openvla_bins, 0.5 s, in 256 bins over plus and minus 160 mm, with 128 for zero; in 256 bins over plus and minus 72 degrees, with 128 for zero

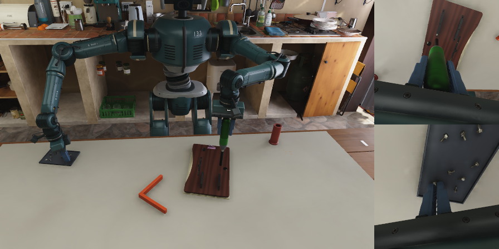R -540 152 1137, 11 80 58, -37 -51 77, 4. L 143 26 959, -2 83 55, -99 -8 8, 33. Base. Camera 1543, 2 -83 -55

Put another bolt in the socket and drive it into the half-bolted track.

128 122 125 128 128 128 0 122 126 129 128 128 128 0 128 128 128
